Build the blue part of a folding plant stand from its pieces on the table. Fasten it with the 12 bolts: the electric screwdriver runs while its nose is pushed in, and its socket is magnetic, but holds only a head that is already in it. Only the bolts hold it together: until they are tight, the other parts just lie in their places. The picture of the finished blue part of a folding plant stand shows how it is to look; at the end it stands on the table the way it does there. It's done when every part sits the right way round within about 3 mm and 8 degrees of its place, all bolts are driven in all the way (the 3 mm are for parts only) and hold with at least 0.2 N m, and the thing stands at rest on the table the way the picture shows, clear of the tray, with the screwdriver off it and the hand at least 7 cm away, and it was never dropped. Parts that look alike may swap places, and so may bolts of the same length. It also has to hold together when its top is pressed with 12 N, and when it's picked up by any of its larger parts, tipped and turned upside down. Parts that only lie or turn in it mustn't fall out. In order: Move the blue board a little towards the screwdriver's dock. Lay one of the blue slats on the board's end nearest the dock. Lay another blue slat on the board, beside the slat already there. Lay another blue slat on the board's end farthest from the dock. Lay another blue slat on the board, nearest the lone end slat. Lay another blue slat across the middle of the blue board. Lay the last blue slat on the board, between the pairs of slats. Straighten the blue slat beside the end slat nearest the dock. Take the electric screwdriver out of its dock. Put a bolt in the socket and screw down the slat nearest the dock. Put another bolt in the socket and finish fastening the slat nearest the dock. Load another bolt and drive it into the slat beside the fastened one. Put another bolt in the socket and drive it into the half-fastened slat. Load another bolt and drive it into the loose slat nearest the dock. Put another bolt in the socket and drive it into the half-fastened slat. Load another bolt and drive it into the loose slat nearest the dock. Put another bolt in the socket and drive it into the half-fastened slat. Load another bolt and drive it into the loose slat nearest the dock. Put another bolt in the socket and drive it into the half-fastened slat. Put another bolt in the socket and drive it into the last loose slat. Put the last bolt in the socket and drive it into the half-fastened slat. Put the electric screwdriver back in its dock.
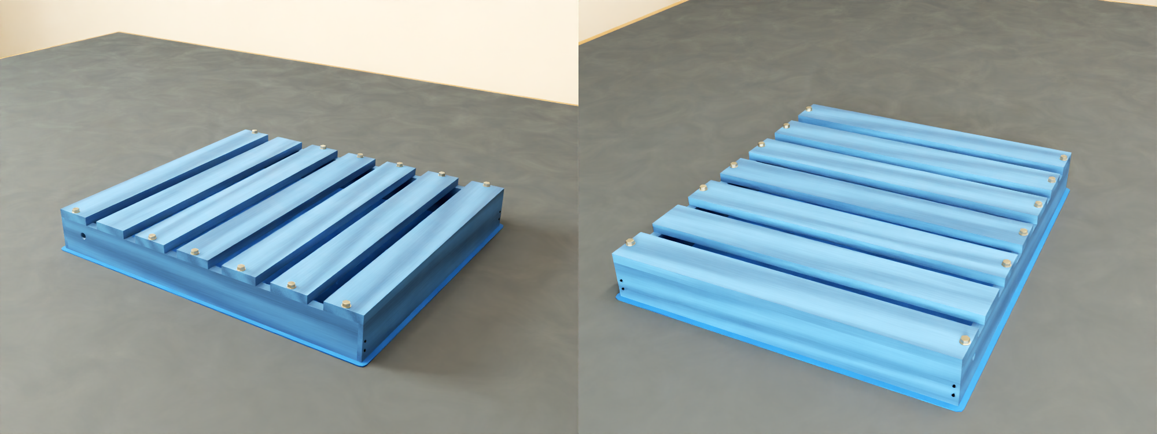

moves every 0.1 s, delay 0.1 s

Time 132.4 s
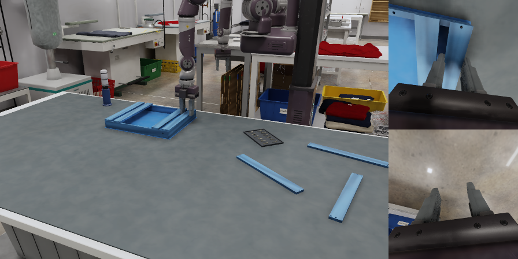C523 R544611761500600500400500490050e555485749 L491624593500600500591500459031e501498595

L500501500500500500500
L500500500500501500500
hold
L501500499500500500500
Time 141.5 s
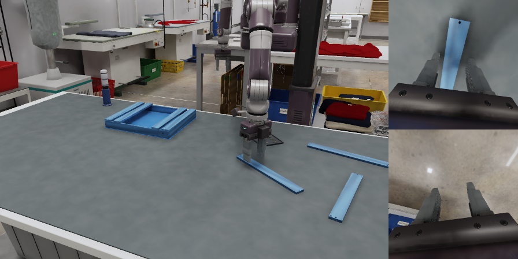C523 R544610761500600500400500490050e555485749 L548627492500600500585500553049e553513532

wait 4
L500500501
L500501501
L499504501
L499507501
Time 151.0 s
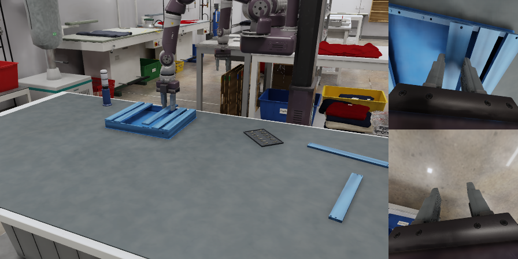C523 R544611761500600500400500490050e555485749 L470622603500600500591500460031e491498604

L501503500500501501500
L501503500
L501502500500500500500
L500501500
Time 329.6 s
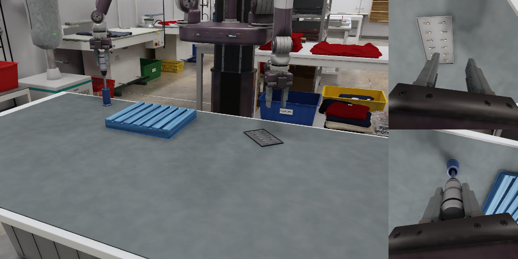C523 R386579656500600500600500493033e425465664 L578602552500600500599500511049e579478574

R501482500
R500487500
R500492501
R501495501
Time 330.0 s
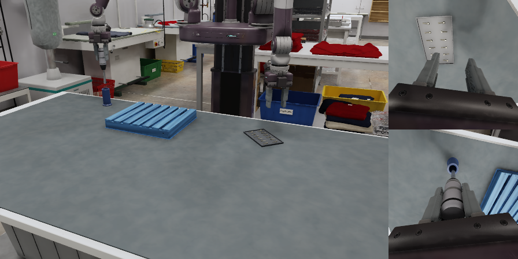C523 R386574656500600500600500493033e428462664 L578602552500600500599500511049e579478574

R501496501
hold
hold
hold
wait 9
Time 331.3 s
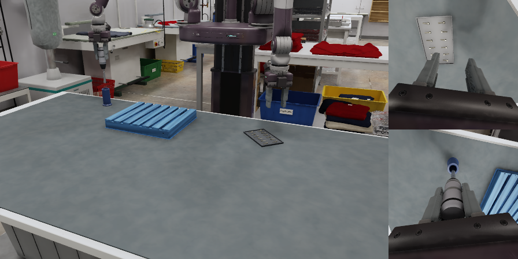C523 R386574656500600500600500493033e428461664 L578602552500600500599500511049e579478574

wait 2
R504497499 L500501501500502500500
R507495496499499500500 L498502501500504500462
R513493491500496500500 L496505501500509500500
R520492485500494501500 L493507501500514500500
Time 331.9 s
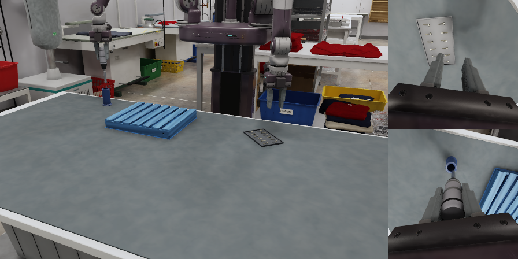C523 R388572653500600500600500496033e430460663 L577603552500600500600500503011e577479573

R528492479500493500500 L489510500500520500500
R533492474500491500500 L486514500500524501500
R536494471500489500500 L484515501500526501500
R538496470499489499500 L483515501499528500500
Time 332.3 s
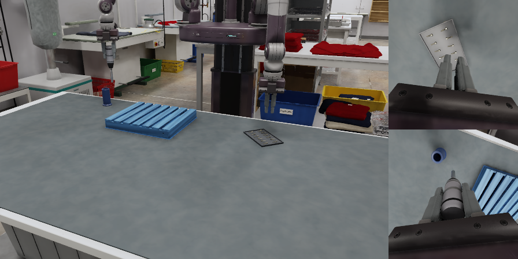C523 R402570642499600500600501510033e437454656 L570609552500600500595500469011e573485572

R538498470499489499500 L483515501499528500500
R537498470500489499500 L483514501500528501500
R537498471500489499500 L483514501500528501500
R537498471499489499500 L483514501500528500500
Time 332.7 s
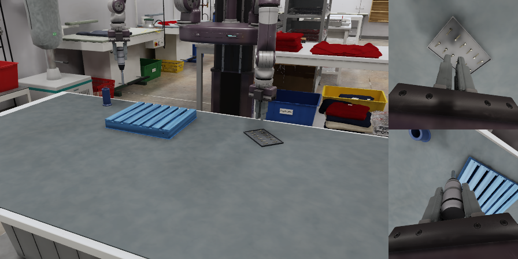C523 R418570629500600500596500526033e446451647 L562616552500600500572500431011e566491571

R537498470499489500500 L484514502499526500500
R537498470499490500500 L485514501499524501500
R537497471500489499500 L488514501500520501500
R537498471500489499500 L491514501500515501500
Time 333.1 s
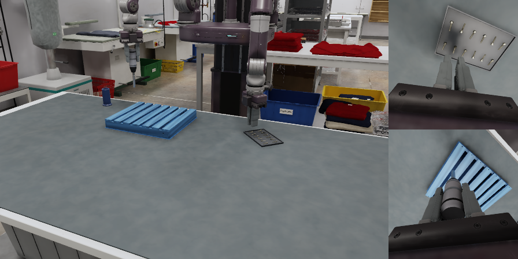C523 R432570617499600500592501540033e453450640 L556622552500600500545500411011e562496570

R537498470499489499500 L494513501499510500500
R538497470499489499500 L498511501499505500500
R538496469499489500500 L500507500
R537496469500489500500 L501504500
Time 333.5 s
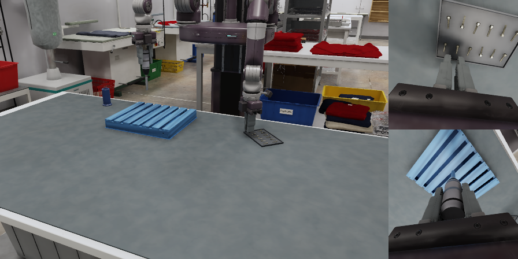C523 R448569603499600500584500555033e463450632 L554628552500600500533500406011e559502570

R537496469500489499500 L500502501
R538497470499489499500
R537497470499489499500
R536497470499489499500
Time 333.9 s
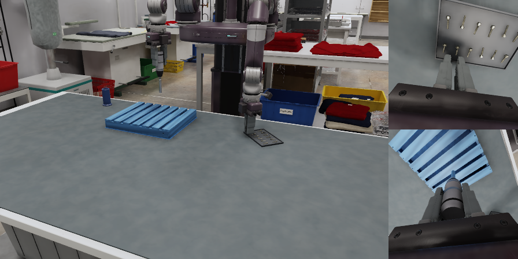C523 R467568588499600500572500570033e477452624 L554629552500600500533500406011e559504570

R536496470499489499500
R537496470500489500500
R537496470499489500500
R535496471499490499500
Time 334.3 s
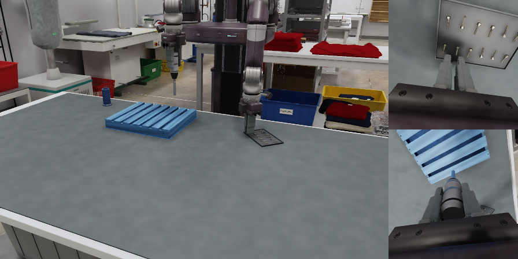C523 R483567574499600500559500581033e487455618 L554629552499600500533500406011e559504570

R531496475499491499500
R526496479499492499500
R518497485499495500500
R511498491499497500500 L500499501
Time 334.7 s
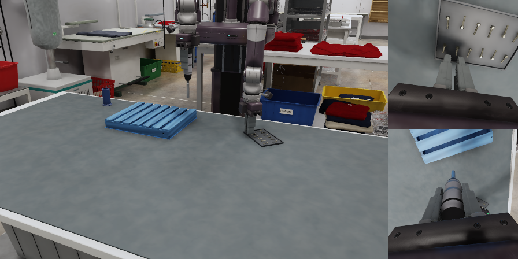C523 R494566565500600500550500587033e492458615 L554629552499600500533500406011e559504570

R506498496
hold
hold
hold
hold
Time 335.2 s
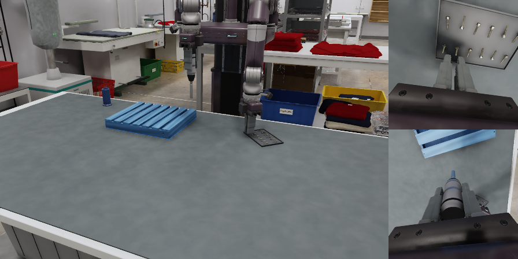C523 R496566563500600499548501588033e494460613 L554629552499600500533500406011e559504570

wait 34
L502499500
L505499498
L508499495500499500500
L510500493500498500500
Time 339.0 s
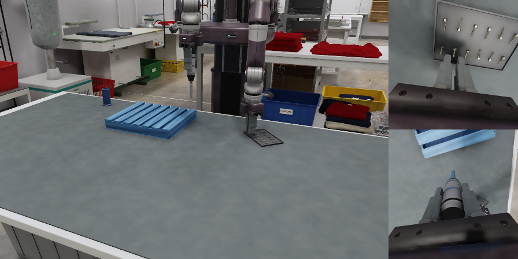C523 R496566563500600499548501588033e494460613 L556629551499600500534500406011e561504570

L512500493500498500500
L512500492500498499500
L512500492500498499500
L512500493500498500500
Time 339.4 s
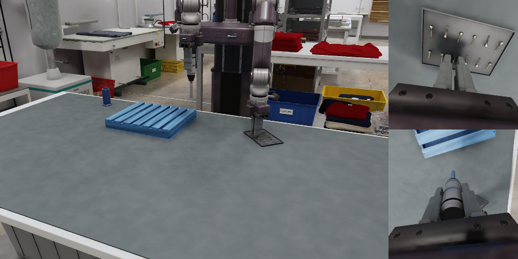C523 R496566563500600499548501588033e494460613 L562630547500600501537501407011e565506568

L511500493500498500500
L510501494
L507502497
L504503498499499500500
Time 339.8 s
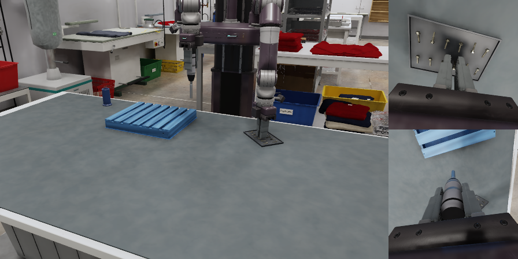C523 R496566563500600499548501588033e494460613 L566631544500600501539501408011e569507567

L501503500
L499502501
L499501501
L500500501
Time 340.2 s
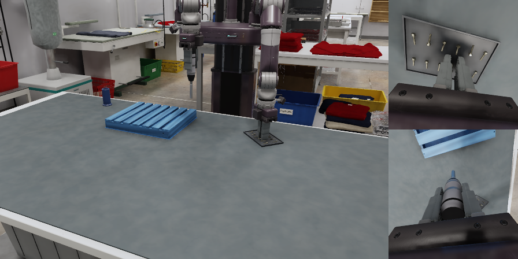C523 R496566563500600499548501588033e494460613 L566632543500600500540500408011e569509567

L500500502
L500501502
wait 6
L500500502
L500499502
hold
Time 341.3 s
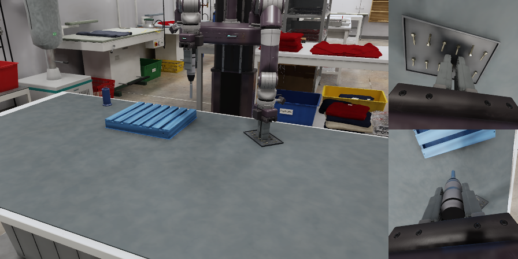C523 R496566563500600499548501588033e494460613 L566632544500600500540500408011e569509567

L500498501
hold
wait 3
L499499501500500500488
hold
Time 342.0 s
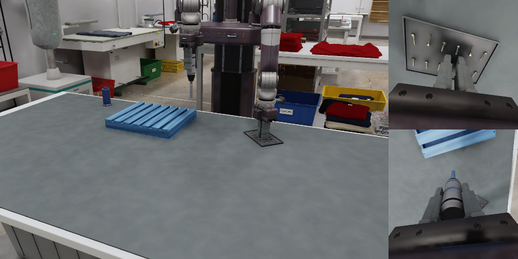C523 R496566563500600499548501588033e494460613 L566632543500600500540500408001e569509567

hold
hold
hold
L500497501
L500494502
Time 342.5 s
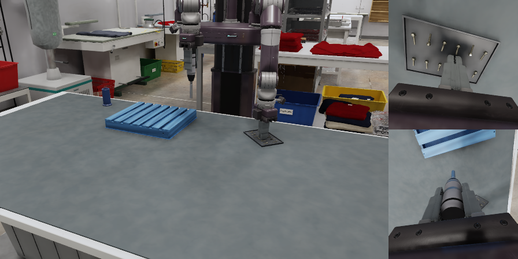C523 R496566563500600499548501588033e494460613 L566632543500600500539500408002e569508567

L500491502
L499487501
L499486501
L500490501
